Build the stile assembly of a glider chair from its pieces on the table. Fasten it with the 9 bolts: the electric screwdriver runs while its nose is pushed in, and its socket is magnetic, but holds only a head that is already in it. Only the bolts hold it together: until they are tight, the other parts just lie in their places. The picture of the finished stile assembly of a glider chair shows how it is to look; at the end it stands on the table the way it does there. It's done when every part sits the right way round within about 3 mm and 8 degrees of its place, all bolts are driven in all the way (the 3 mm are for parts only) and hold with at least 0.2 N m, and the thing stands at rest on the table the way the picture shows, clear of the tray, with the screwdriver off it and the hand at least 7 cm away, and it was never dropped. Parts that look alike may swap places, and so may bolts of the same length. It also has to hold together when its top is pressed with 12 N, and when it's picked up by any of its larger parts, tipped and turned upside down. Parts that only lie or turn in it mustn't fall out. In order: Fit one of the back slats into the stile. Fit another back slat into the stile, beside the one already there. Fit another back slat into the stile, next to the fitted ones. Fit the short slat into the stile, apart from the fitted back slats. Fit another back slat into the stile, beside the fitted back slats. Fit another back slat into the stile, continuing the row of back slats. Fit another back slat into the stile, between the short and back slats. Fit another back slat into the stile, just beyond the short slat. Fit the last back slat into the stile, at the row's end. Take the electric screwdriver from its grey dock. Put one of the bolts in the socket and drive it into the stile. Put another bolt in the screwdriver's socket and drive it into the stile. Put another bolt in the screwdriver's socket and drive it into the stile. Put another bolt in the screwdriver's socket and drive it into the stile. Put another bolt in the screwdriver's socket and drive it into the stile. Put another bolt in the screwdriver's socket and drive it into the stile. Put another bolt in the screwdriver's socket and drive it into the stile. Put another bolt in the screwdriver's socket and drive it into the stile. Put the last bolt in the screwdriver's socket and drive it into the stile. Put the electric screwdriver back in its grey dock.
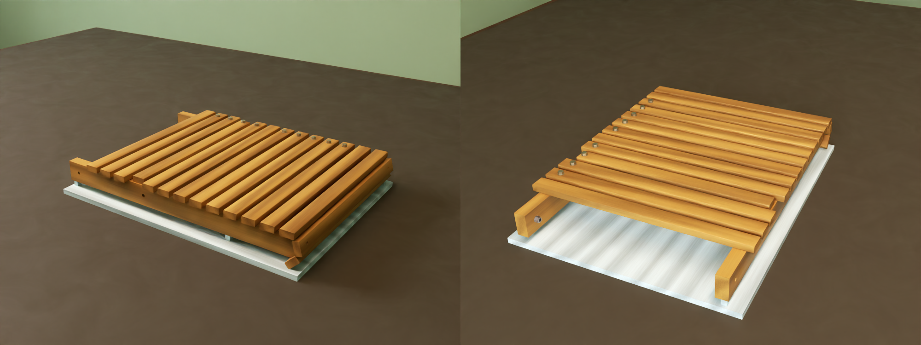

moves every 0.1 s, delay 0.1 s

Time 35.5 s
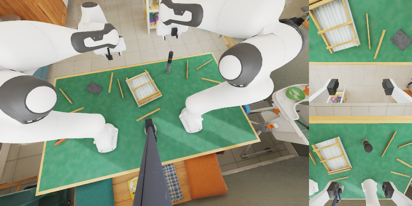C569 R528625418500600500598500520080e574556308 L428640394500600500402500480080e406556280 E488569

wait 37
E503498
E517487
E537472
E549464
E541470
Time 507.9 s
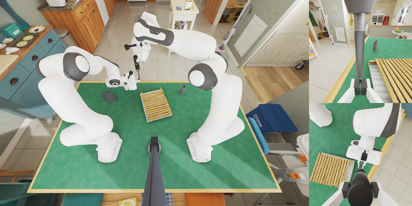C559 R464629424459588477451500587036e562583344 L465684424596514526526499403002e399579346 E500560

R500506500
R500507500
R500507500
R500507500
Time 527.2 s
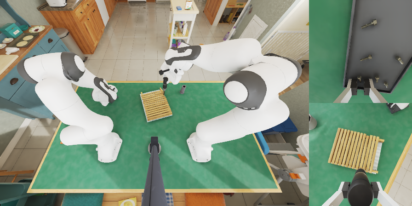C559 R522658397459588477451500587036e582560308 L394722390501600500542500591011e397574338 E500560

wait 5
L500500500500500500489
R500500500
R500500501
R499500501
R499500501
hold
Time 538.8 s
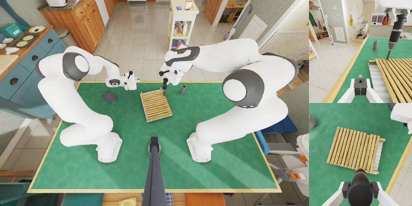C559 R523661397459588477451500587036e582560310 L465684424596514525526499403002e399579346 E500560

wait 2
R500506499
hold
R500505499
R499504499
R499503500
R498501501499500499500
R497500505498500498500
R495501508496500497500
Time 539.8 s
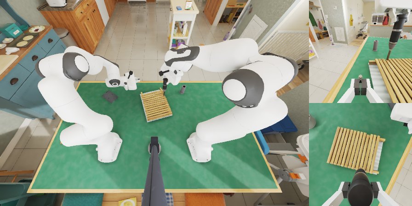C559 R522661397460588476451501587036e582561311 L465684424596514525526499403002e399579346 E500560

R494502511494500496500
R493503512493500496500
R493504513493500496500
R493504513493500496500
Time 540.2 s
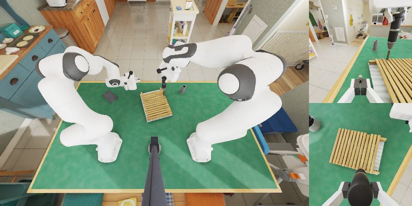C559 R519661402464588468451511586036e581563319 L465684424596514525526499403002e399579346 E500560

R493505513493501496500
R493505513493501496500
R492506513493500496500
R492506512493500496500
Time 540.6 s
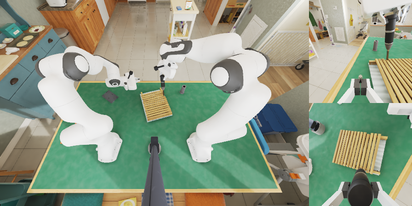C559 R517662407469586460452522585036e579568330 L465684424596514525526499403002e399579346 E500560

R494506510494500497500
R496505507496500498500
R497504504497500499500
R498502502
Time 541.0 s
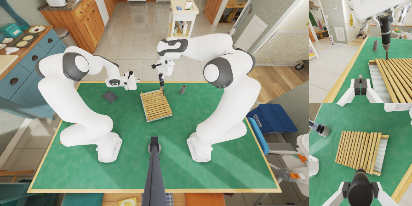C559 R514663412475583451454534582036e577574339 L465684424596514525526499403002e399579346 E500560

R499500500
R500498500
R499495500
R499490500
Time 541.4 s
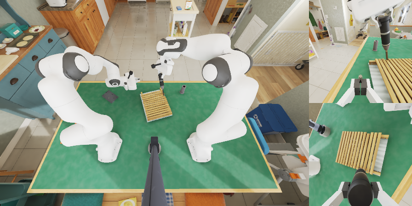C559 R513663413475583450454536581036e577575340 L465684424596514525526499403002e399579346 E500560

R494481501501500501500
R488473503502500501500
R479469505503500502500
R470465508505500504500
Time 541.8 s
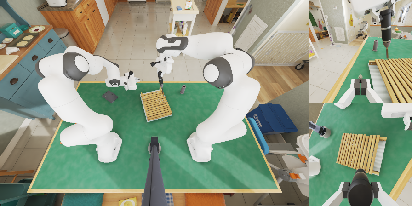C559 R512658413474583451454534582036e577574338 L465684424596514525526499403002e399579346 E500560

R464462509506500505500
R462462509507500505500
R462464509507500505500
R460466509507500505500
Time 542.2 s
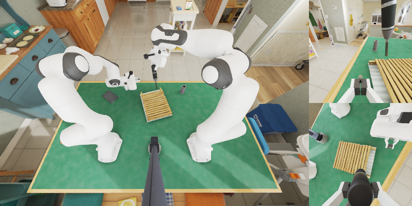C559 R497642417469586459452523585036e574574338 L465684424596514525526499403002e399579346 E500560

R459468510508500505500
R457469510508500506500
R458472510508500505500
R461478509507500505500
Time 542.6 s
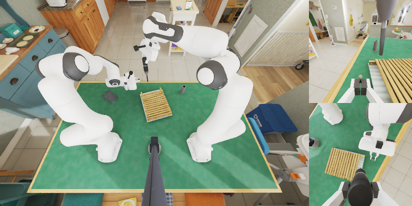C559 R479628421463587468450510586036e569577340 L465684424596514525526499403002e399579346 E500560

R468487507506500504500
R480499505504500503500
R490506502
R497508501
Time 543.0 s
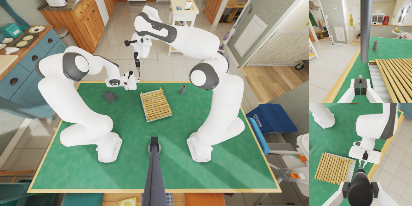C559 R466623424459588476450500586036e563582343 L465684424596514525526499403002e399579346 E500560

R500505500
hold
hold
hold
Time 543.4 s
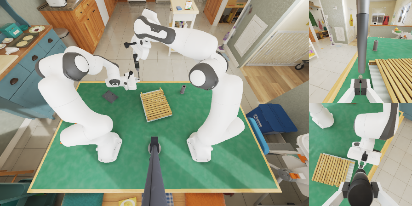C559 R465625424458588476450500587036e563583344 L465684424596514525526499403002e399579346 E500560

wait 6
R500500500
R500502501
R500504501
R500506501
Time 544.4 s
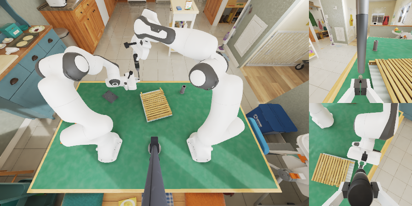C559 R465626424458588476450500587036e563583344 L465684424596514525526499403002e399579346 E500560

R500506500
R501505501
R501504501
R501503501
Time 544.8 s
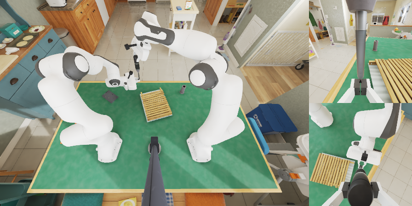C559 R465628424458588476450500587036e563583344 L465684424596514525526499403002e399579346 E500560

R500503500
R500504500
R500506500
R500506500 L500498500
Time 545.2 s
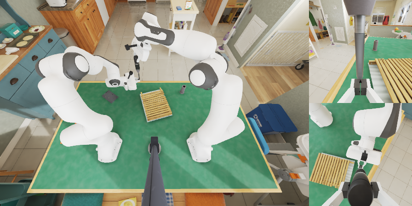C559 R465630424458588476450500587036e563583344 L465685424596514525526499403002e399579346 E500560

R500506500
R500507499
hold
R500505500
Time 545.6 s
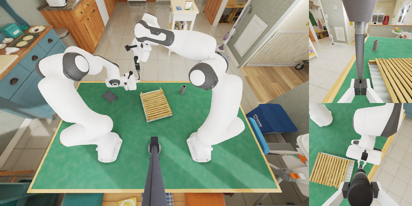C559 R465631424458588476450500587036e563583344 L465685424596514525526499403002e399579346 E500560

R500504500
hold
R499502500
R499500500
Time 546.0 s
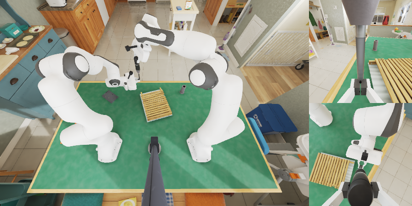C559 R465631424458588476450500587036e563583344 L465685424596514525526499403002e399580346 E500560

R500499500
R500499499
hold
R500500500
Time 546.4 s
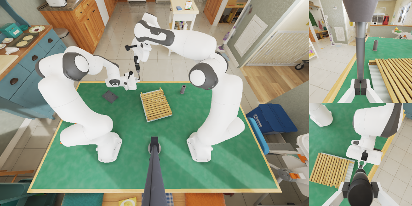C559 R465630424458588476450500587036e563583344 L465684424596514525526499403001e399579346 E500560

hold
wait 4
L500500500500500500514
L500500500500500500511
hold
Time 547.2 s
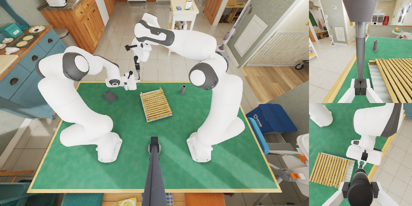C559 R465630424458588476450500587036e563583344 L465684424596514525526499403001e399579346 E500560

hold
hold
hold
R500496500
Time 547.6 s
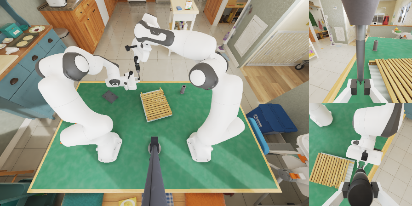C559 R465631424458588476450500587036e563583344 L465684424596514525526499403012e399579346 E500560

R500492500
R500488500
R500485500
R500485500
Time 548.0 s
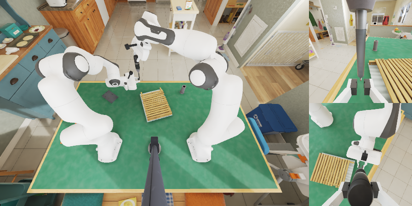C559 R465628424458588476450500587036e563583344 L465684424596514525526499403012e399579346 E500560

R500487500
R500490500
R501495500
hold
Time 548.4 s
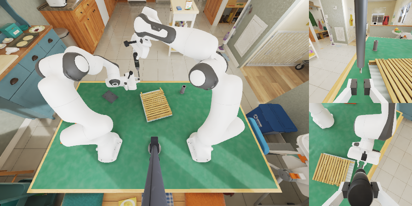C559 R465623424458588476450500587036e563583344 L465684424596514525526499403012e399579346 E500560

hold
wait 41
L499500500
R502498499 L496499499
R506499496 L490499497
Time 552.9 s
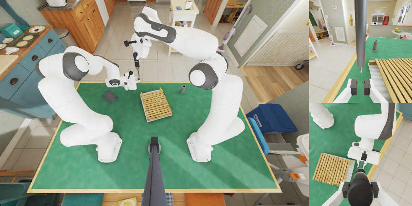C559 R465623424458588476450500587036e563583344 L465684424596514525526499403012e399579346 E500560

R514501492 L483499495498500502500
R523506488e513478479 L476501492495499504500
R533512483501500499500 L470504490491498508500
R540515478 L466507488487497511500
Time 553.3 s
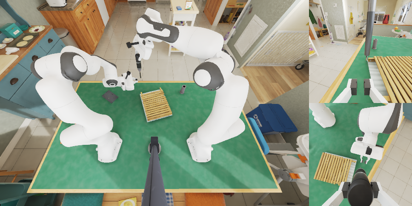C559 R470625421458587476450499587036e567577339 L459684422595518526526497404012e398577343 E500560

R545516476 L464509488484496515500
R545516475 L462512487482495517500
R545517474 L461513486481494518500
R545517474 L461514485481493518500
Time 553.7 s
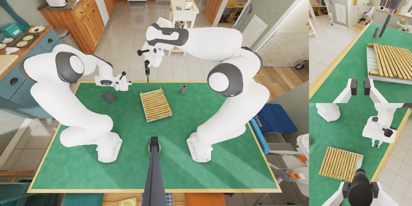C559 R486631413458588477450498587036e575566324 L445687418589538525533484407012e400571335 E500560

R545517475 L461515486482492518500
R544517475 L461516486483491519500
R543518476500500498500 L461517486484490519500
R540518478 L462517486485489520500
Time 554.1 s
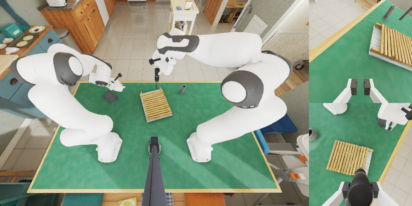C559 R507640400458588478450498587036e581560309 L426695411571568519551469420012e402568329 E500560

R532519482 L461519486485488520500
R524519488 L461519486487487520500
R515517493 L460521485488487520500
R507514496 L460521485489487521500
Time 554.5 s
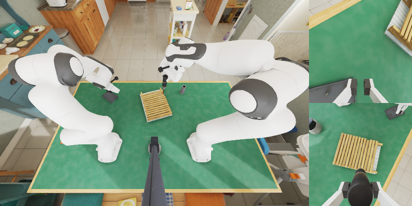C559 R520648393459588478451498587036e583559300 L412701405550585513570469435012e403567328 E500560

R502509498 L460522485489486521500
R500506499 L463521486491486520500
L471518488494489516500e517508515
L477514491495492513500e531509517
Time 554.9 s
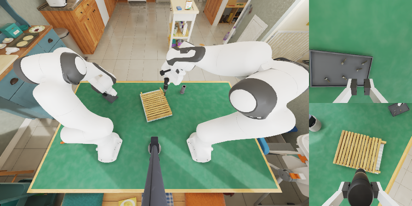C559 R523654391459589478450499587036e583559301 L393711398518598504590485458012e404569332 E500560

L481511493496493511500e536510516
L485508495497494509500e531510513
L490505497499497507500
Le513504504
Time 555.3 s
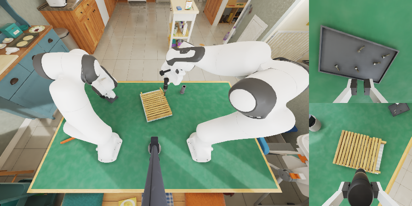C559 R523654391460589478450499587036e583559301 L385715395505600500595496469012e416573338 E500560

L499501500500500502500
hold
hold
hold
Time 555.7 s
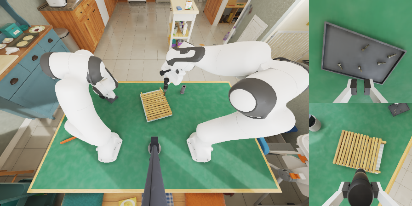C559 R523654391459589478450499587036e583559301 L383716395500600500595500470012e419574339 E500560

hold
hold
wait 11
R500500501 L500502500
R500501501 L500506500
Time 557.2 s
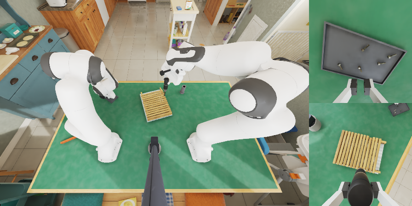C559 R523654391459589478450499587036e583559301 L383716395500600500595500470012e419574340 E500560

R500502500 L500510500e503507509
R500502500 L500512501500501500500
R500503501 L500511500e505509510
R501503501 L500508500
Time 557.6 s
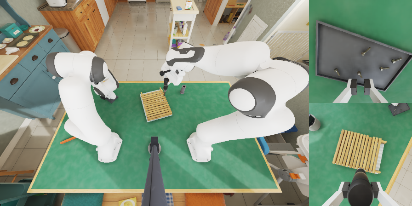C559 R523655392459589478450499587036e583559301 L383721395500600500595500469012e420577343 E500560

R501503501 L501505500e506505505
R500503500 L500503500
R500502500 L500502500
R500502500 L500502500
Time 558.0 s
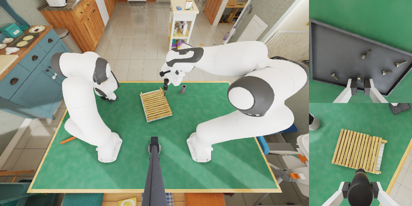C559 R523657392459589478450499587036e583559303 L383722395500600500595500469012e422579345 E500560

Le503502502
R500501500 L500503499
R500500500
hold
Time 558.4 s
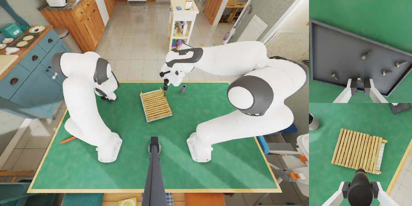C559 R523658392459589478450499587036e583559303 L383722395500600500595500469012e422579345 E500560

L500504499
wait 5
L500503499
R500500500
L500502499
R500500500 L500501499
hold
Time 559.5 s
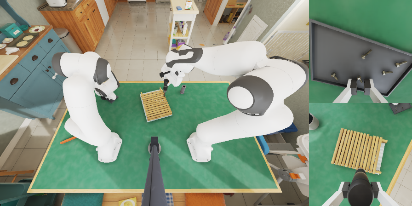C559 R523658392459589478450499587036e583559303 L383722395500600500595500469012e422579345 E500560

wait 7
L500500499
hold
L500500500
hold
hold
hold
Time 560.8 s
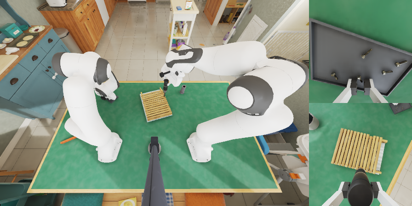C559 R523658392460589478450499587036e583559303 L383722395500600500595500469012e422579345 E500560

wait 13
L500499500
hold
hold
hold
hold
hold
hold
hold
L500500500500500500488
R500500501
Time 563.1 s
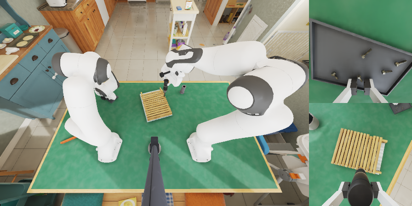C559 R523658392460589478450499587036e583559303 L383722395500600500595500469012e422579345 E500560

hold
hold
R500500500
hold
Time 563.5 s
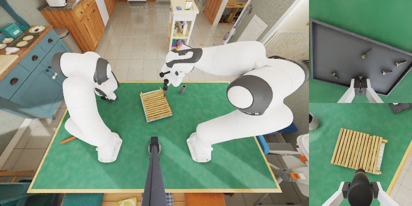C559 R523659392460589478450499587036e583559304 L383722395500600500595500469002e422579345 E500560

R500500500
R501500501
L500499500
R501500500 L500497500
L500494500
